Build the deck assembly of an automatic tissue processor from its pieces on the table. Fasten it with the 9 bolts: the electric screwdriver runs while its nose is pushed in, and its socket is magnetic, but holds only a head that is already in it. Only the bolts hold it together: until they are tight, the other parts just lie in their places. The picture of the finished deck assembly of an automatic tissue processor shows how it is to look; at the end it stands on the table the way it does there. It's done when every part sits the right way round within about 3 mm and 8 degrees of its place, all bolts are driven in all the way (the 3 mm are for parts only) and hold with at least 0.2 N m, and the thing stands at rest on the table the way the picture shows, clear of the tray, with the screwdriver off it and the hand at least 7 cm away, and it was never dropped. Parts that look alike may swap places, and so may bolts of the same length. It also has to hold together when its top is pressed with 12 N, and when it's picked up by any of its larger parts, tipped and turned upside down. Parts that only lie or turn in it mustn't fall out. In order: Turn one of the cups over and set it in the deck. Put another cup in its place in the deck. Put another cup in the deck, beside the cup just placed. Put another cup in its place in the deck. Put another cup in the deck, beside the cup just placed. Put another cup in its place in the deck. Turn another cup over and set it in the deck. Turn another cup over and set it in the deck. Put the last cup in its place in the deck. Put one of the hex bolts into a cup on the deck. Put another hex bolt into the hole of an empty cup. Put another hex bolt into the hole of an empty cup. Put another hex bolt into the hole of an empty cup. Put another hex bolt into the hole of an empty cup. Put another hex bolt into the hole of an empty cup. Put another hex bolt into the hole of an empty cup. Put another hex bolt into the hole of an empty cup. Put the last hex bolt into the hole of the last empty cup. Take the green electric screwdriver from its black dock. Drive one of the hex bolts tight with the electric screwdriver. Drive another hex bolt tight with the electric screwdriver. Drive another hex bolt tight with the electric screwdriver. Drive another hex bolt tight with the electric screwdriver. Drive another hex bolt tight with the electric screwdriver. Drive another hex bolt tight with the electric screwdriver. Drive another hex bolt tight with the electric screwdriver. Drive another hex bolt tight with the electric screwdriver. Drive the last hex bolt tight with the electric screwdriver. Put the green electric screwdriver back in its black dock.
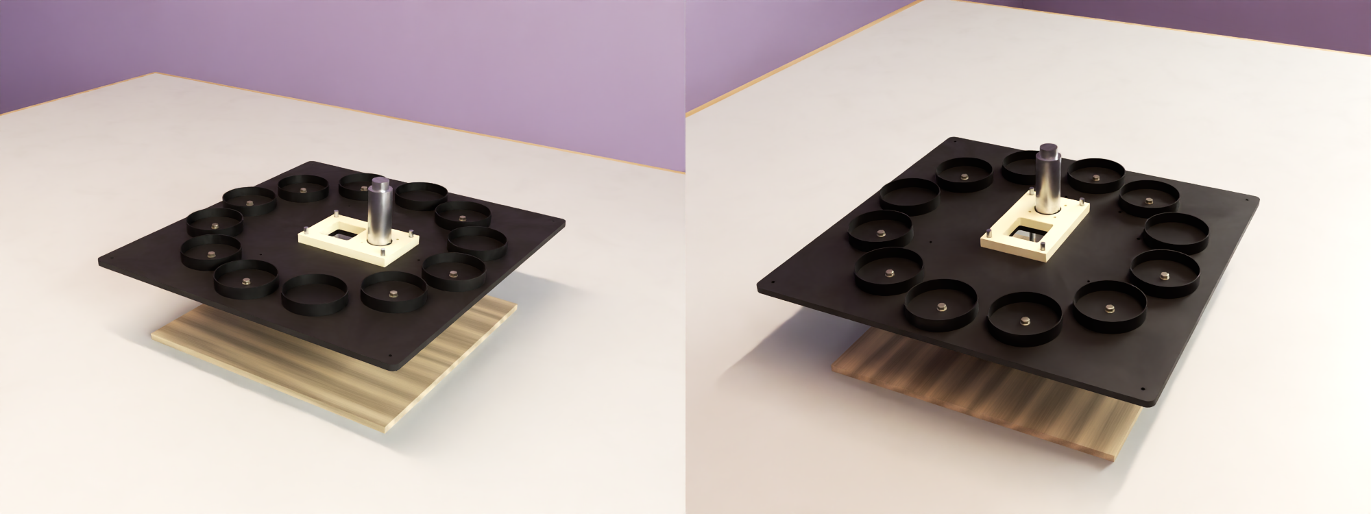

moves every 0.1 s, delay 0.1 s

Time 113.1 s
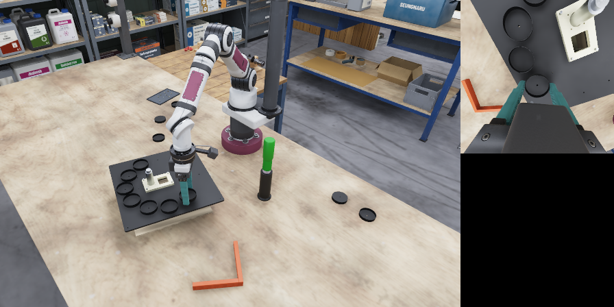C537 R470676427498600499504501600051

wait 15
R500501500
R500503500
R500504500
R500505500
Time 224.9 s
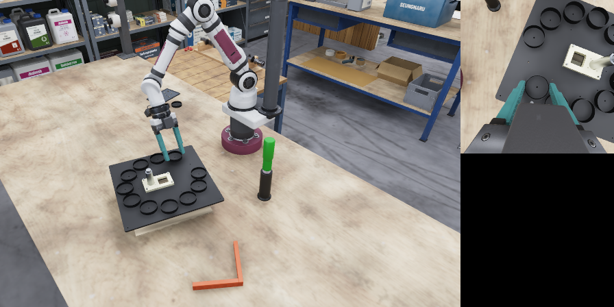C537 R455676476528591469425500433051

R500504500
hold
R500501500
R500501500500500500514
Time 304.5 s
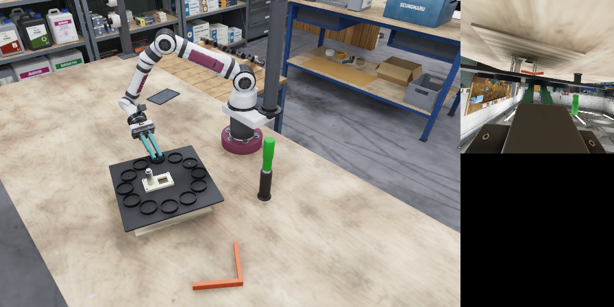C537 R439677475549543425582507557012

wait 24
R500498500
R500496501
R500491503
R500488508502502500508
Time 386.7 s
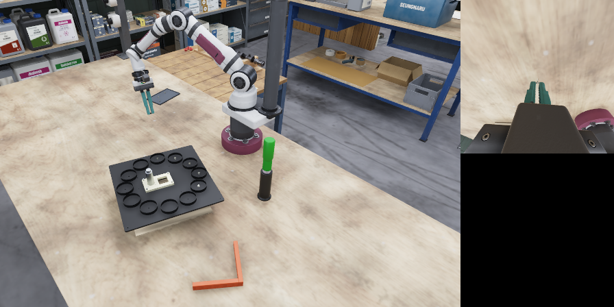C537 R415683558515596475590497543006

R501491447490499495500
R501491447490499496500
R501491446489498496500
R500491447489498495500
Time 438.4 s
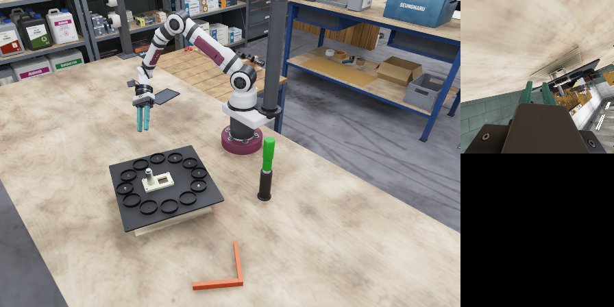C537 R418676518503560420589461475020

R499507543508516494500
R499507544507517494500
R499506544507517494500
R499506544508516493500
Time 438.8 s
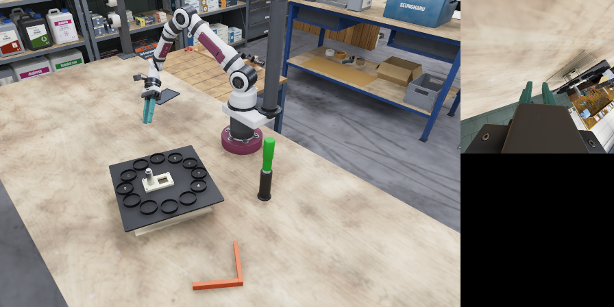C537 R417679537490568427576458450020

R499506544508517493500
R499506544508517494500
R499505544508517494500
R499504544508517494500
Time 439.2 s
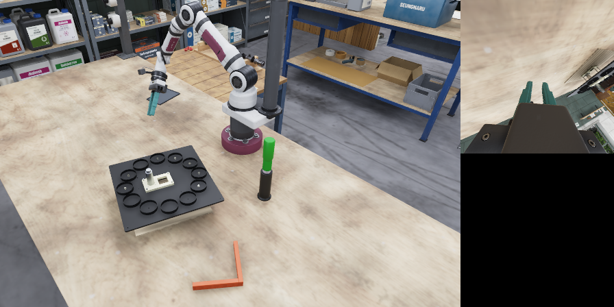C537 R417681555480576438556457429020

R499505543508517494500
R498505544508517494500
R498506545508517493500
R498506546508517493500
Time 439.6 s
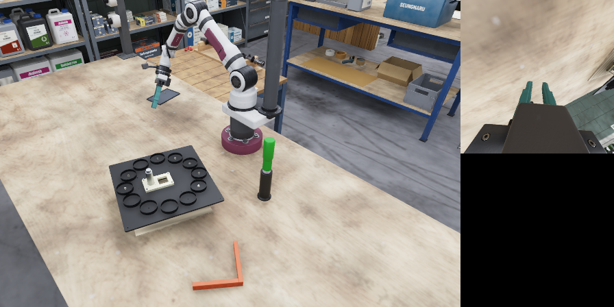C537 R417683574474584452533461414020

R498506546508517494500
R498506546508517494500
R498506546508518494500
R498506545509518494500
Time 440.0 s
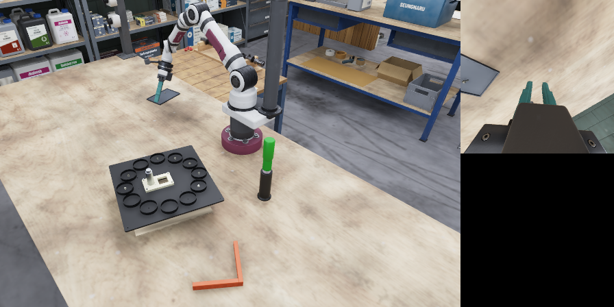C537 R416685591472590466510468406020

R499507544509517494500
R499507544508517494500
R499507543508517494500
R499506544508517494500
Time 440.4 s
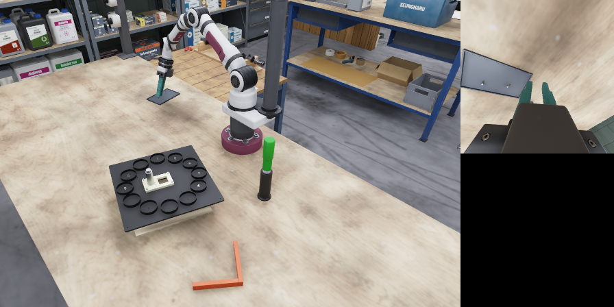C537 R416688612475596485479479404020

R500505545508517494500
R499505546509517494500
R498506544509517494500
R498508538507515495500
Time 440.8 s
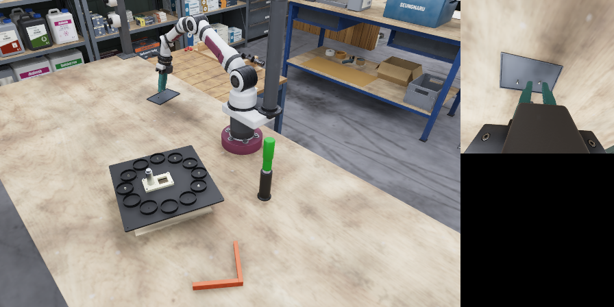C537 R416690631483598500455492411020

R498511530506512496500
R499511520505508498500
R500508510
R500505504
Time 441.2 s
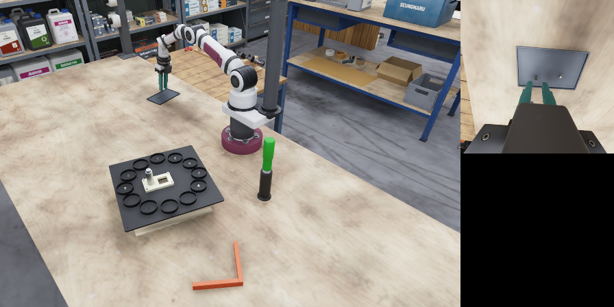C537 R415694641488599509442501419020

hold
hold
hold
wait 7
R500501500500500499497
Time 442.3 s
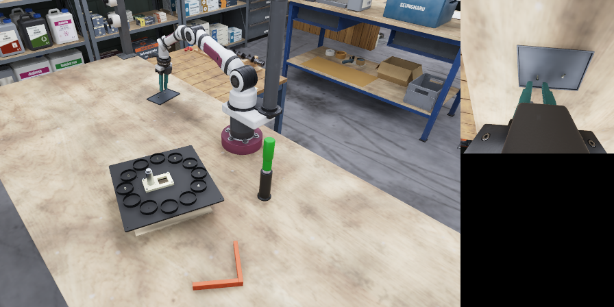C537 R415695642488599510442501419020

R500503500
R500505501500501500500
R500506501500501500497
R500507500
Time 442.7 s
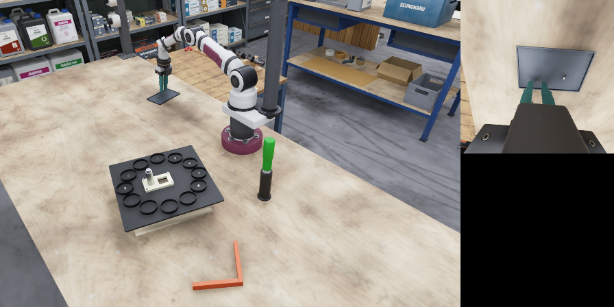C537 R415697642489599510441502419014

R500506500500500500497
R500504500
R500502500500500500497
hold
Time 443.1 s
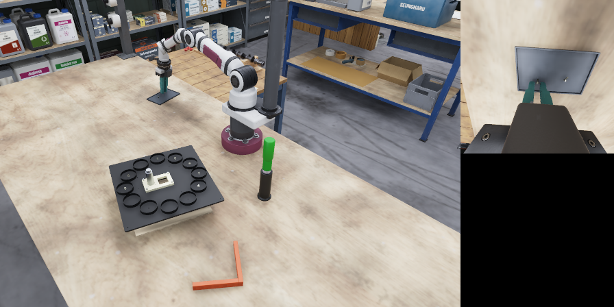C537 R415699642489599510441502419007

R500500500500500500497
hold
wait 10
R500500499500497500500
R501500498500493500500
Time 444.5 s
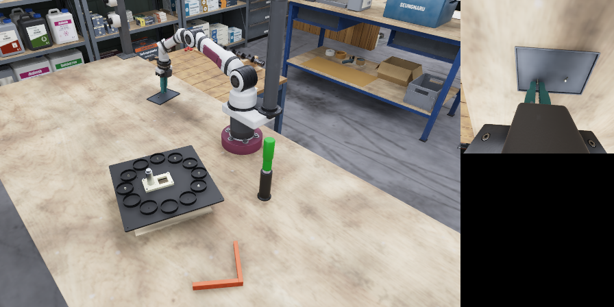C537 R415699642489599510441502419006

R502500496500489500500
R503500495500485500500
R503501495500483500500
R503500494500483500500
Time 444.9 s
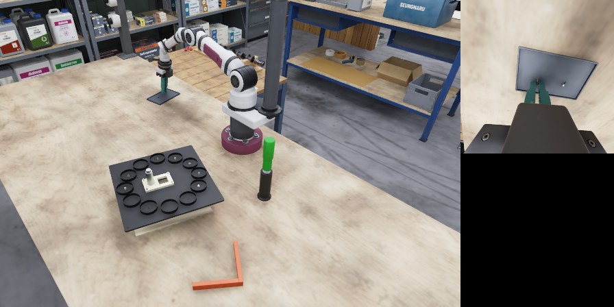C537 R416699641488599508455502411006

R502500493500483500500
R502501494500482500500
R503501495499483500500
R504500495499483500500
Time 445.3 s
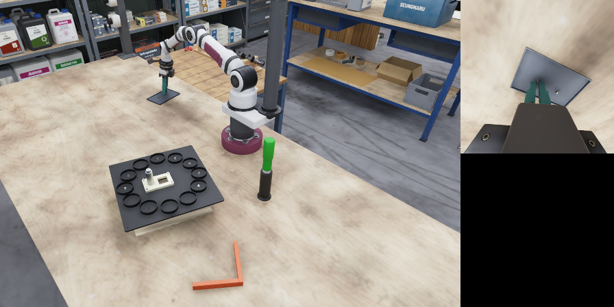C537 R417699638485599505480502402006

R503500494500483500500
R503500494500483500500
R503500494500483499500
R503500494500483500500
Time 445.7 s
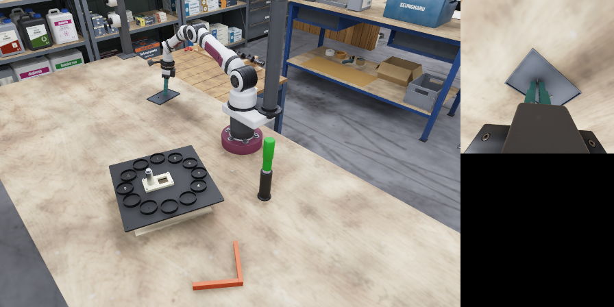C537 R418699636484599501505502400006

R502500494500483500500
R503500495499483500500
R502501495499486500500
R501500496500490500500
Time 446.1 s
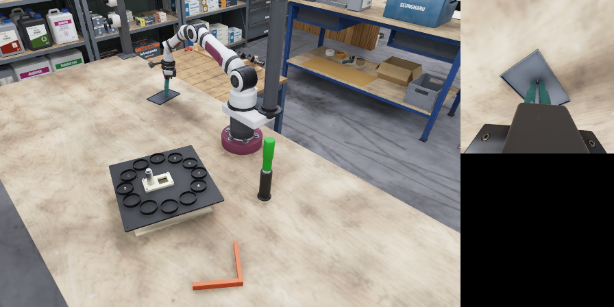C537 R419699634485599497531502405006

R501500497500494500500
R501500499500498500505
R500500500
hold
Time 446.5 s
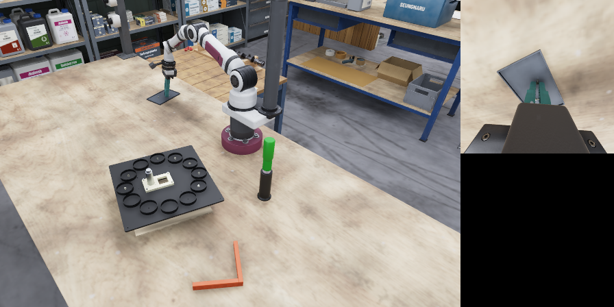C537 R420699632485599496540502409006

hold
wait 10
R500499500
R500496501500500499500
R500492501501500498509
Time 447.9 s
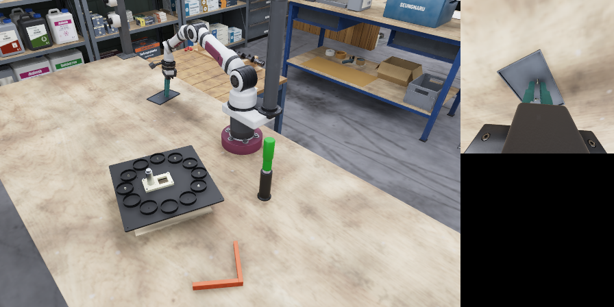C537 R419699633485599496540502408011

R500491500502500495500
R501491499503500492500
R501494499504500489500
R500498500505500486500
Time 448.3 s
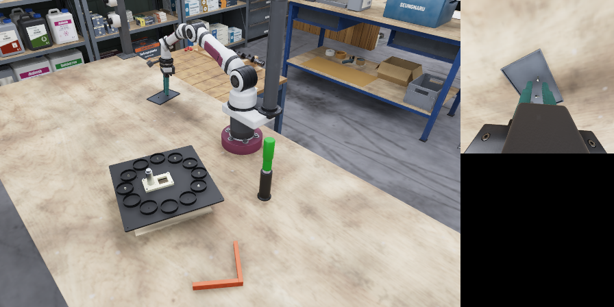C537 R420695633492600498540502409020

R500501501506500486500
R500501500506500488500
R500501500505500491500
R500501500503500494500
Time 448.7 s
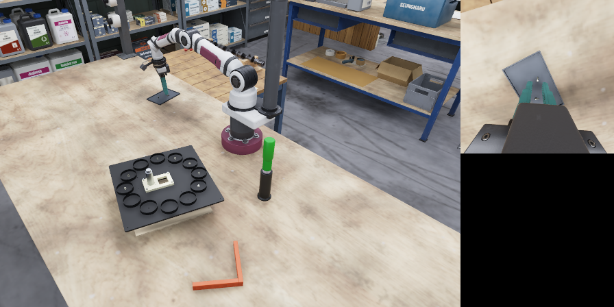C537 R420695633511599507541501409020

R500501500501500497500
hold
hold
hold
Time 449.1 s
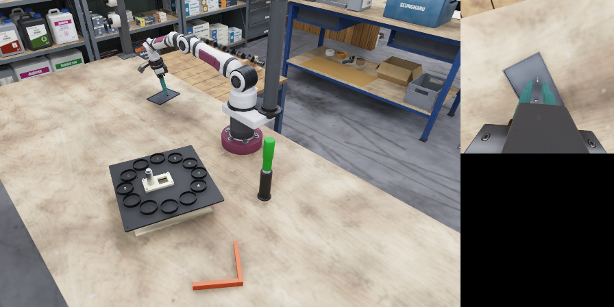C537 R420695633517598509541501409020

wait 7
R500501500500500500494
R500502500
R500504500500499500496
R500506500
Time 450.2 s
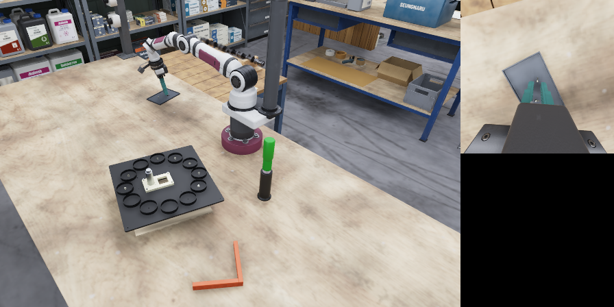C537 R420696633517598509541501409011

R500507500
R500506500
R500505500
R500504500
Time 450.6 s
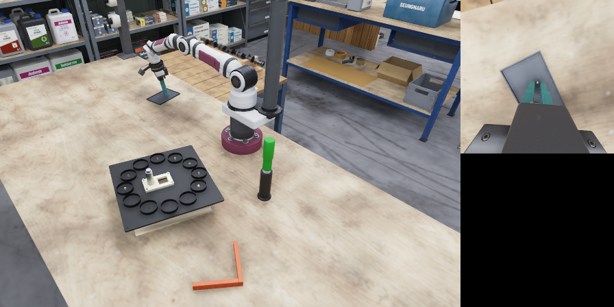C537 R420699633517598509542501409011

hold
R500501500
R500501500499500500497
R500501500499500500497
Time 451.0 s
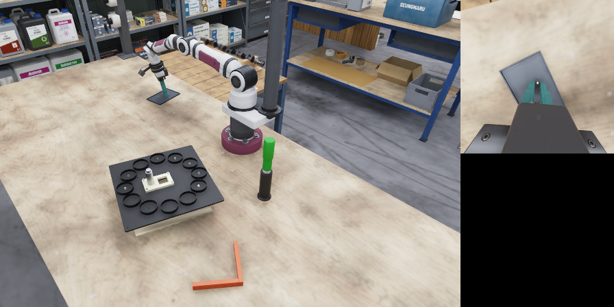C537 R420699633517598509542501409011

R500501500500500500504
hold
hold
hold
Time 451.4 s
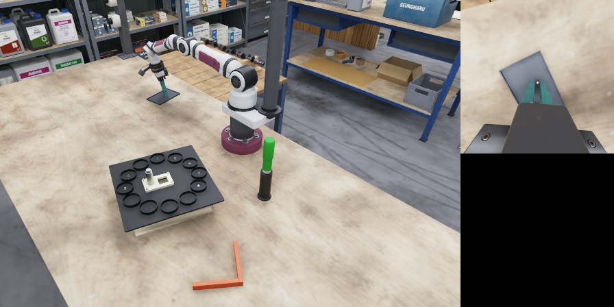C537 R420699633517598509542501409011

hold
R500501500500500500504
hold
hold
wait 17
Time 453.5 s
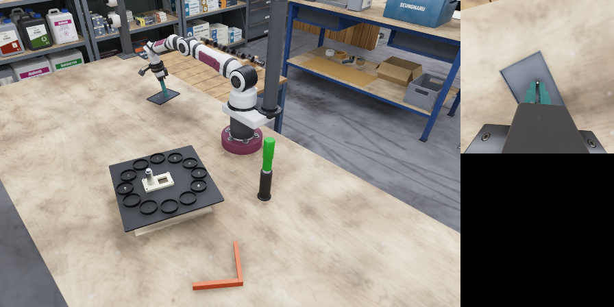C537 R420699633517598509541501409006

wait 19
R500500500
R500499499
R500495497500499500500
R499490494499499500500
R495488483497498501500
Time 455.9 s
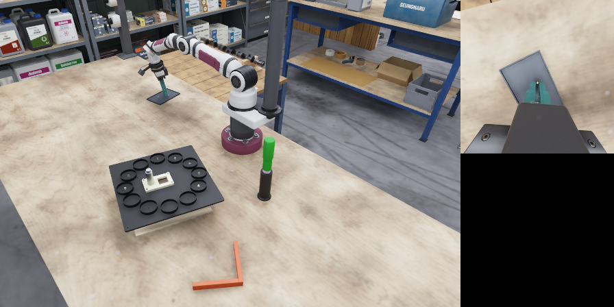C537 R420698632517598509542501409006

R491488470495496503500
R489489459493494504500
R488490452491493504500
R489491449491493504500
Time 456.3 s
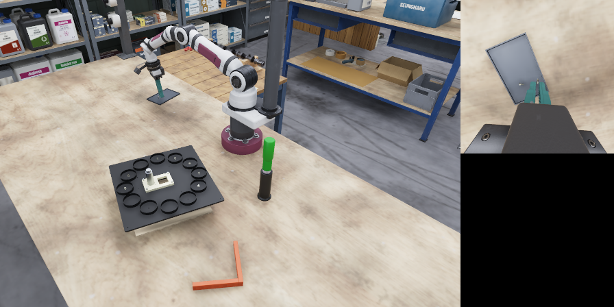C537 R416693618512599503549497413006

R490491448491493505500
R491490447490492505500
R492490447490492504500
R494491447491493504500
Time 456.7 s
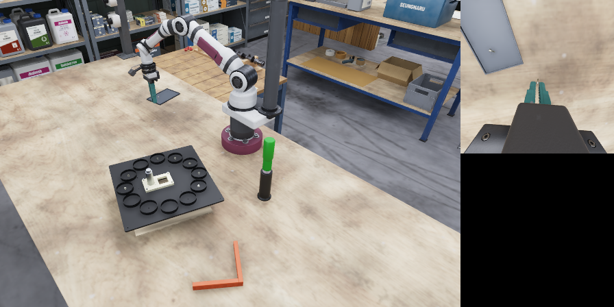C537 R412689595505600492559490420006

R497491446491493505500
R499491446490493505500
R499492446490493504500
R501492446491493504500
